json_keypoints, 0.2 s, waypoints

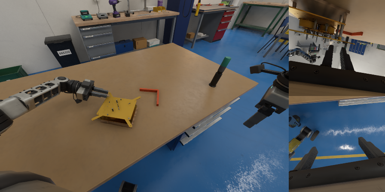R 423 -300 194, 0 0 -100, 79 -61 0, 108. L 479 325 97, 22 -92 -32, 97 23 0, 19. Base. Head 14 45. Camera 119 19 503, 69 17 -71, 24 -97 0
{"right": {"points": [422.4, -300.3, 314.5, 371.9, -261.3, 194.4, 473.6, -339.1, 194.6]}, "left": {"points": [452.5, 435.7, 135.7, 498.1, 329.6, 97.3, 460.1, 320.5, 97.5]}, "base": [0.0, 0.0, 0.000], "head": [0.239, 0.786]}

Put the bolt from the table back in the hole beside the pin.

{"left": {"points": [450.1, 445.4, 156.6, 500.1, 340.4, 118.3, 453.3, 329.1, 118.4]}, "base": [-0.1, 0.0, 0.000]}
